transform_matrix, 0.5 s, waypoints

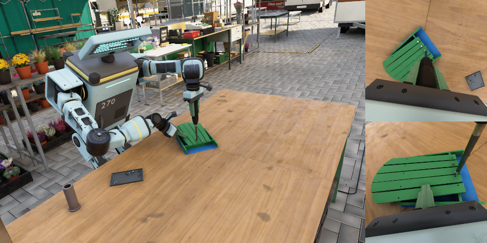R 479 124 807, 38 67 -64, 87 -49 1, 0. L 572 112 966, 0 0 -100, 0 -100 0, 33. Base. Camera 1285 -902 1484, -56 72 -41, 81 58 -9
right matrix: 0.311 0.870 0.384 0.479 0.558 -0.494 0.667 0.124 0.769 0.007 -0.639 0.807; gripper: 0.000
left matrix: 1.000 0.001 -0.004 0.572 0.001 -1.000 -0.004 0.112 -0.004 0.004 -1.000 0.966; gripper: 0.033
base: 0.000 0.000 0.000

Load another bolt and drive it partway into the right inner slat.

right matrix: 0.315 0.869 0.382 0.479 0.562 -0.495 0.662 0.124 0.765 0.006 -0.644 0.804
left matrix: 1.000 0.000 -0.006 0.572 0.000 -1.000 -0.004 0.112 -0.006 0.004 -1.000 0.965; gripper: 0.000
